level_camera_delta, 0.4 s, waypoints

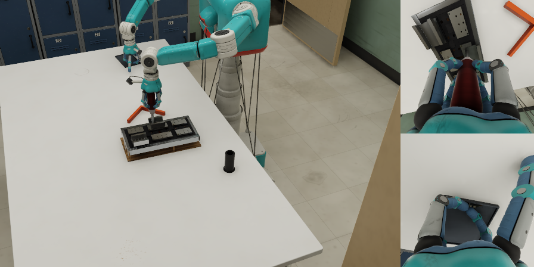R -370 1231 2230, 4 100 -1, -100 4 6, 0, tips 0 -6 110, 96 0 108, 0 6 111, -94 0 111. L -196 1048 1561, -3 100 -1, -72 -2 70, 26, tips 0 20 122, 19 0 122, 0 -19 122, -19 0 121. Base. Camera 1233, 0 61 79, 100 -1 0

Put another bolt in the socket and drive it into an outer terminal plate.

R500503499500500500500t500502498i499500501m500496497r498500498 L502510499500500499486t500471480i461504468m502537472r536504474 B500500500
